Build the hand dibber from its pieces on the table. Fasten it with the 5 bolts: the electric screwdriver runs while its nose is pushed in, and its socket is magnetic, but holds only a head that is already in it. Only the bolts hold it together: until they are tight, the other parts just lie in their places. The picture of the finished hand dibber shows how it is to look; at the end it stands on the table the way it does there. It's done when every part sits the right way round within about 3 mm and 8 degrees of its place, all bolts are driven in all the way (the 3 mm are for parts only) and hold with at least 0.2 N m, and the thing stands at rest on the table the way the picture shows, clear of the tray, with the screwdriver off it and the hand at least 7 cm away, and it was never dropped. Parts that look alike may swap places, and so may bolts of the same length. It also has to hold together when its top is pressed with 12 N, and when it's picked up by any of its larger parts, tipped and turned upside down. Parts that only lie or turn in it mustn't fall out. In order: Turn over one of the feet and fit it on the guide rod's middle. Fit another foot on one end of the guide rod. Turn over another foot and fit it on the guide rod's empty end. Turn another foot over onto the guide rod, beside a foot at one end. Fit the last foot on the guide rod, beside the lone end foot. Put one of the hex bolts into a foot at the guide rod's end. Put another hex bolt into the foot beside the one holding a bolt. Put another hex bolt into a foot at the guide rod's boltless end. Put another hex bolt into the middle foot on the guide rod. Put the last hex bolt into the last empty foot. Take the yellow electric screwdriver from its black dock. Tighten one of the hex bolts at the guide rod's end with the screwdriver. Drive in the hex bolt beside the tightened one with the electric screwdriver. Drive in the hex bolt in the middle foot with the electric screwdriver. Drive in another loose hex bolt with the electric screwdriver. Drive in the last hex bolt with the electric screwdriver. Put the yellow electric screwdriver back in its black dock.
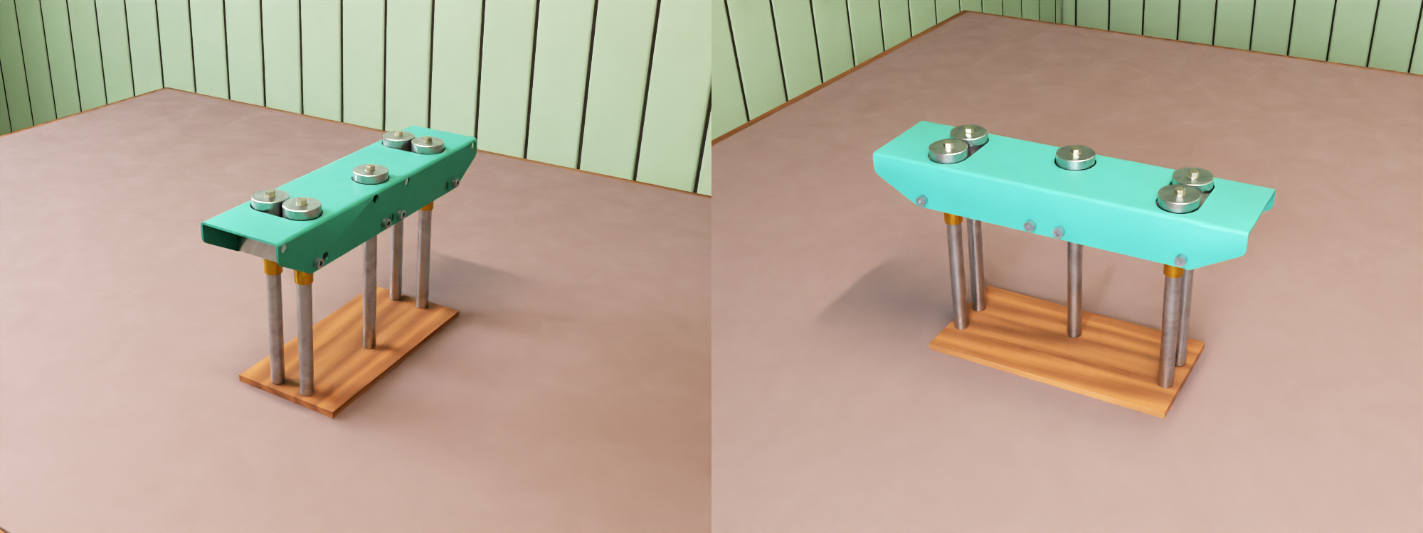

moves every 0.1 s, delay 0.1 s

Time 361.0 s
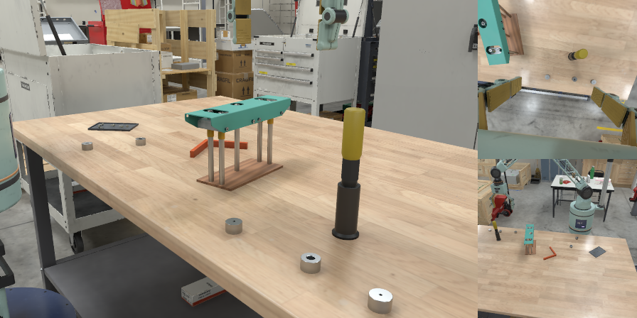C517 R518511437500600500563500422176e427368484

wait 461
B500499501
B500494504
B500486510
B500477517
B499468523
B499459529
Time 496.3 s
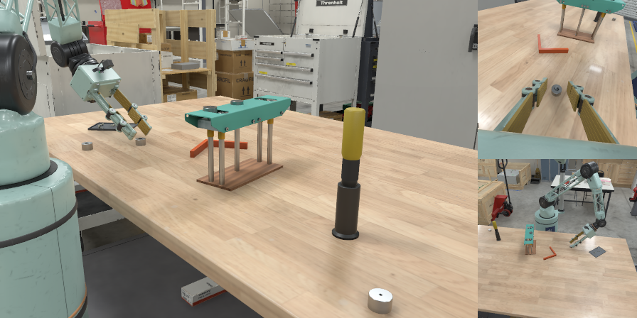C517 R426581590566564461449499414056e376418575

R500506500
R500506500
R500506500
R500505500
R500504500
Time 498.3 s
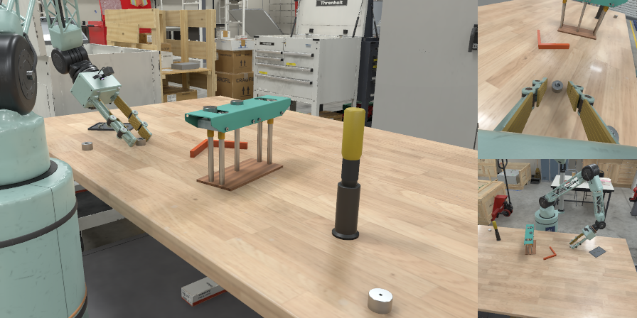C517 R426586590566564461449499414056e376422578

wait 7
R500500500500500500460
R500500500500500500460
R500500500500500500460
R500500500500500500460
R500500500500500500464
hold
hold
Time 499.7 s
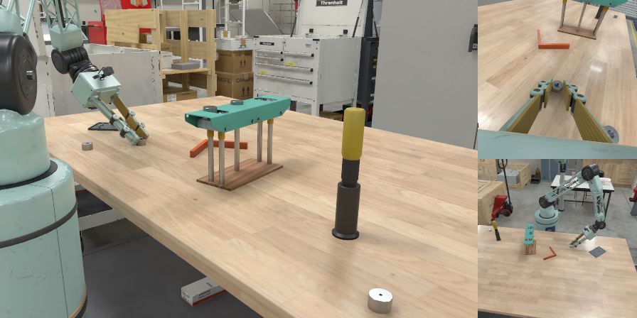C517 R426586590566564461449499414030e376422578

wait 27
R500499500
R500492500
R501483501501500502500
R506479504504500507500
R512480506507499512500
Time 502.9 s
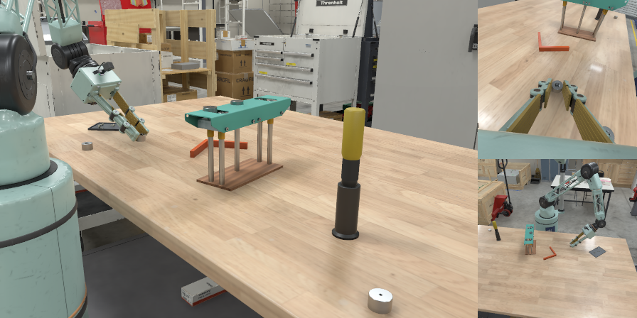C517 R426581591565566462450500413030e376419576

R516485506509499516500
R516490506509499517500
R517494507509499518500
R517496507509499518500
R517497507510499518500
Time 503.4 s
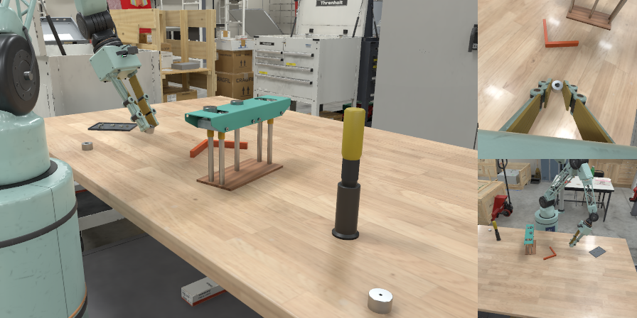C517 R434575594544586475452499413030e393401559

R517499507510499518500
R517500507510499517500
R517500507509499518500
R516501507509499517500
R515502506508499516500
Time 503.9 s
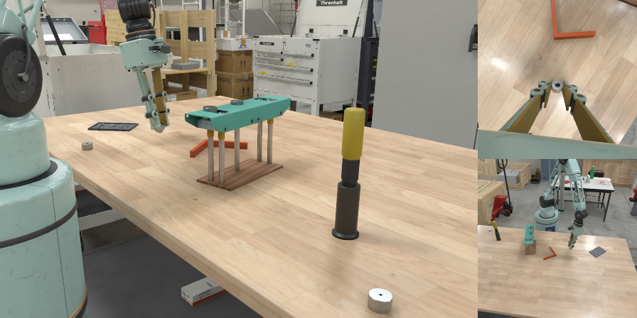C517 R443575597515598491454499411030e413392546

R514503506508499515500
R514503506507499514500
R514504506507499514500
R514505506507499515500
R515505506508499516500
